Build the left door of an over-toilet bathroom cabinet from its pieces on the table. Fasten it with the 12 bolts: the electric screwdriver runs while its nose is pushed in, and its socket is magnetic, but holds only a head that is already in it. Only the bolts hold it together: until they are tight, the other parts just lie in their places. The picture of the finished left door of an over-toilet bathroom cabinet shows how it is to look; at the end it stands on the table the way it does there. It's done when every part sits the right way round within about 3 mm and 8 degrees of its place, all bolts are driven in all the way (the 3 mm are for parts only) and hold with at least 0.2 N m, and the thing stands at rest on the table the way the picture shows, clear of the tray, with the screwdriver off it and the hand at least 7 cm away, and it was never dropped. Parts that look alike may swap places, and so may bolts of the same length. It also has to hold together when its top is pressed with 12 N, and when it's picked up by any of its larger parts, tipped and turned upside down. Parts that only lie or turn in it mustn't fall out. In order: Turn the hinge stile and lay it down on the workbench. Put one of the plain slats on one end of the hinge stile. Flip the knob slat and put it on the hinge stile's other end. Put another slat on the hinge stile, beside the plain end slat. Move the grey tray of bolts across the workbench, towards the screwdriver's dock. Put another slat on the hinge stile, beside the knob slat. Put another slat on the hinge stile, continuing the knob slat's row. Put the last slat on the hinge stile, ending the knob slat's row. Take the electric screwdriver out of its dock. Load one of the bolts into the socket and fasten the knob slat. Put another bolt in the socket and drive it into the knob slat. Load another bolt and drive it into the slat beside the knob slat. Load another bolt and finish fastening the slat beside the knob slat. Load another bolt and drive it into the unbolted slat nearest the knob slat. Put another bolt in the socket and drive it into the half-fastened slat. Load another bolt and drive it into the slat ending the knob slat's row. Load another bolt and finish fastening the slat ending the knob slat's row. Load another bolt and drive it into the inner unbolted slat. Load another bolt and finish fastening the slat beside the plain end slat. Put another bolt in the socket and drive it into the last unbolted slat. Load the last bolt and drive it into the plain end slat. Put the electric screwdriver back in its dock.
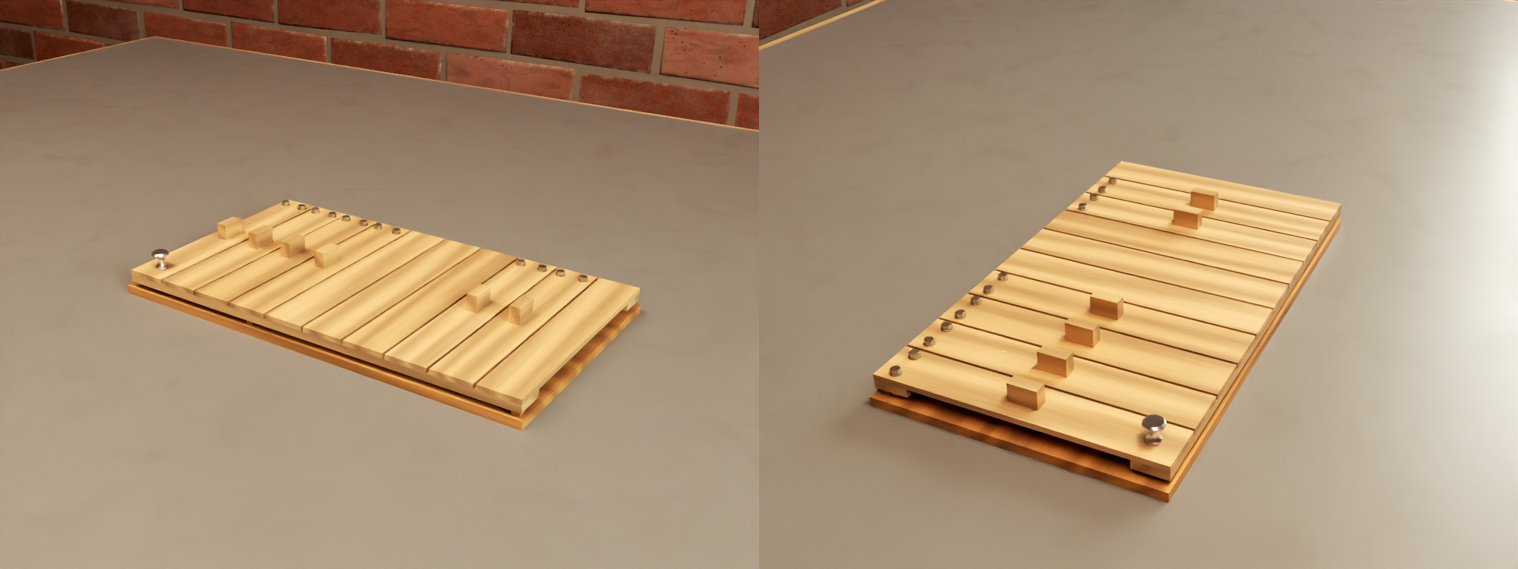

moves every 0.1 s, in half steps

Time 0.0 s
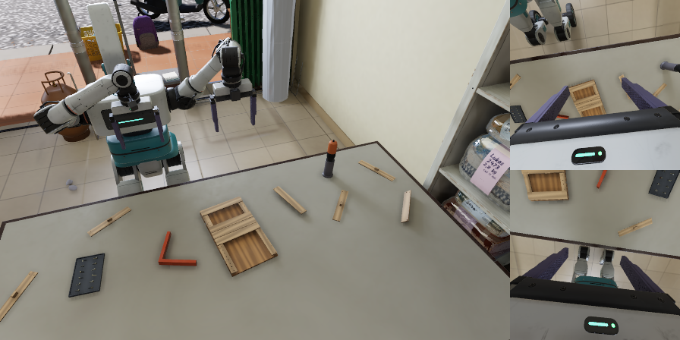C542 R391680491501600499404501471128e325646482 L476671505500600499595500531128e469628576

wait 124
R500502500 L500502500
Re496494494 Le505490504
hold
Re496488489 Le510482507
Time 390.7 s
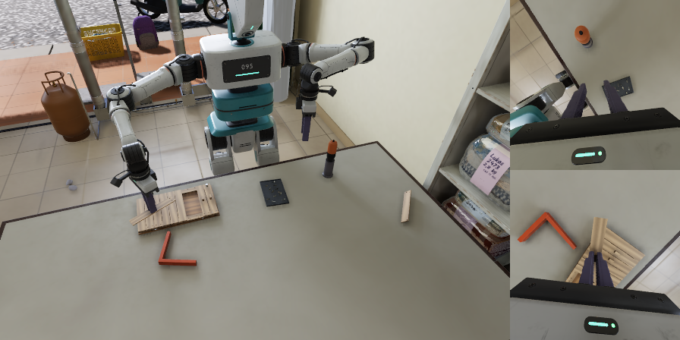C542 R399725450500600499433501574007e370650519 L545694520499600500497500400043e602626569

R503500497
hold
hold
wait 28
R502500501500502500500
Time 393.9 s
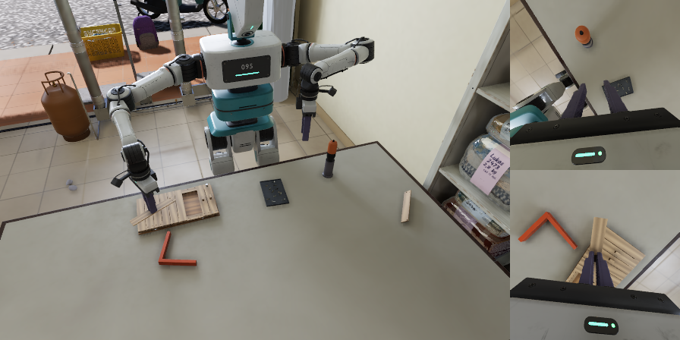C542 R399725449500600499433501574007e371650518 L545694520499600500498500400043e602626569

R507500505500510500500
R511502509500522500500
R520506519500540500500
R530508527500558500500
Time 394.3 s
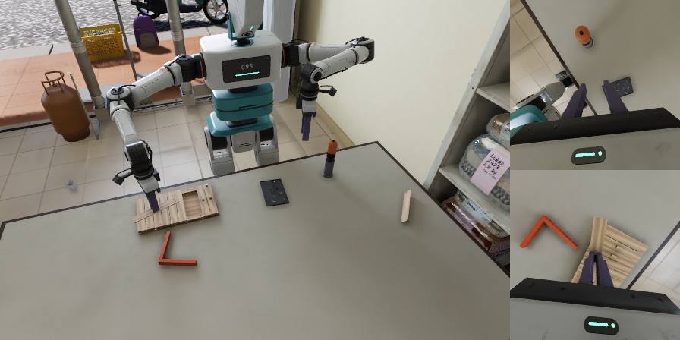C542 R402726452500600499447501585007e370650519 L545694520499600500498500400043e602626569

R538508533500574500500
R543508537501586498500
R544510540501590498500
R545512542501590498500
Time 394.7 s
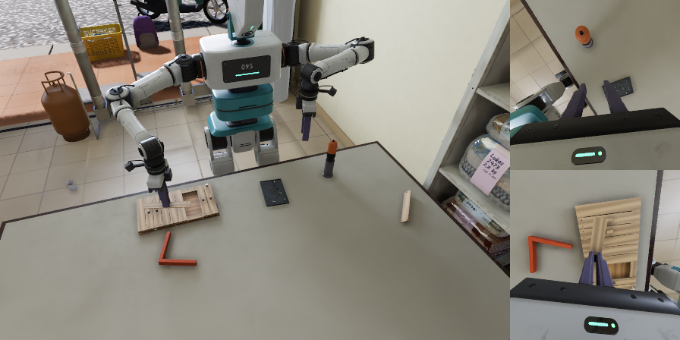C542 R411728460499600499506501600007e368651521 L545694520499600500498500400043e602626569

R545512542500590500500
R544510540500590500500e501500498
R546510541501590498500
R546510541501588498500
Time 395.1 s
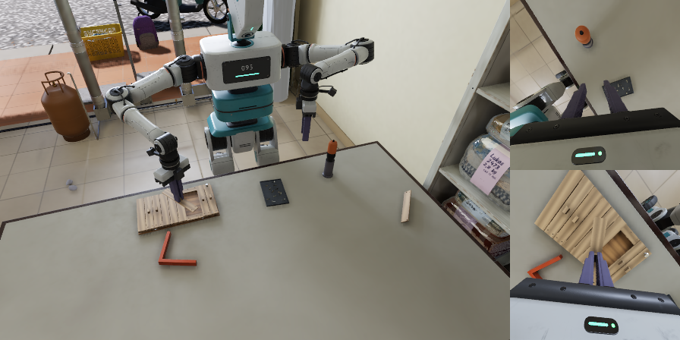C542 R420730468499600500561501579007e368652521 L545694520499600500498500400043e602627569

R543514537501578498500
R538520533500564500500
R531524526502544501500
R522526520503526499500
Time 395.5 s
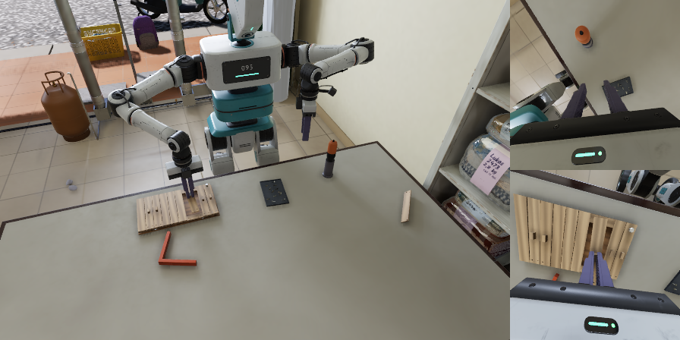C542 R430735477499600501594501534007e370654519 L545694520499600500498500400043e602627569

R514522512501514498500
R510518508
R505512504
hold
